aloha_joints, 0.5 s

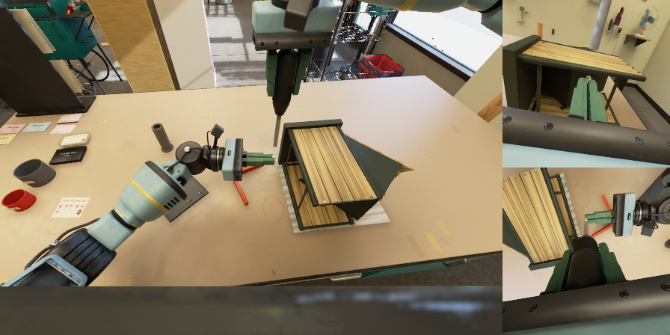R joints 134 17 -87 80 107 -102 59, 516 -59 377, 1 0 -100, -11 99 0, 36. L joints 61 19 -46 83 -58 52 -80, 513 -50 174, -2 -100 0, -100 2 0, 2. Torso joints 427. Base. Head 0 52. Camera 179 0 568, 62 0 -79, 0 -100 0
[1.072, 0.330, -0.798, 1.443, -1.014, 0.902, -1.397, 0.02, 2.346, 0.294, -1.516, 1.399, 1.871, -1.773, 1.032, 0.33, 0.427, 0.000, 0.000, 0.000, -0.001, 0.908]

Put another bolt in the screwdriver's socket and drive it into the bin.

[1.093, 0.342, -0.802, 1.477, -1.021, 0.886, -1.350, 0.04, 2.347, 0.293, -1.515, 1.398, 1.872, -1.775, 1.032, 0.24, 0.427, 0.000, 0.000, 0.000, -0.001, 0.908]
